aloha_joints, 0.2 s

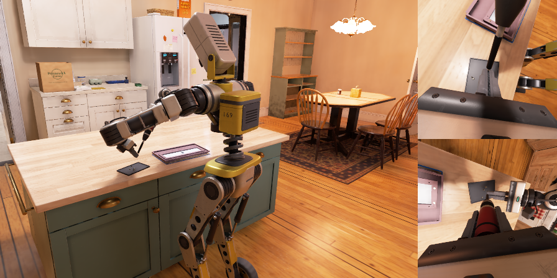R joints 72 20 -74 87 -91 68 -133, 468 63 206, 0 57 -82, -25 79 55, 35. L joints 54 49 -70 85 -77 62 -68, 468 165 79, 0 -61 -79, -100 0 0, 2. Torso joints 427. Base. Camera -730 1027 620, 60 -74 -30, -77 -63 2
[0.945, 0.855, -1.229, 1.483, -1.347, 1.077, -1.187, 0.02, 1.263, 0.341, -1.287, 1.518, -1.595, 1.182, -2.320, 0.31, 0.427, 0.000, 0.000, 0.000]

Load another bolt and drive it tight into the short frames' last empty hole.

[0.947, 0.850, -1.229, 1.481, -1.348, 1.077, -1.184, 0.00, 1.262, 0.343, -1.284, 1.523, -1.598, 1.180, -2.202, 0.00, 0.427, 0.000, 0.000, 0.000]
